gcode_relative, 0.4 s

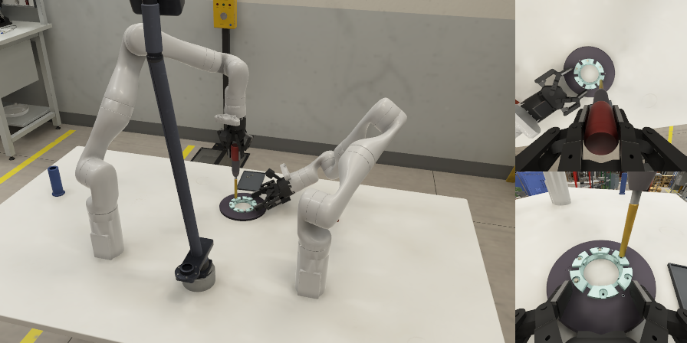R 433 -70 27, -31 83 -46, 94 35 0, 81. L 441 12 218, 1 0 -100, 17 99 0, 34. Camera -1001 -411 991, 85 20 -49, 24 -97 2

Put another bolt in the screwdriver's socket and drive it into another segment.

T1 G91 G1 X0.0 Y0.0 Z0.0 A0.0 B0.0 C0.0 S80.1
T2 G91 G1 X0.3 Y0.6 Z-2.3 A0.0 B0.0 C0.0 S24.3
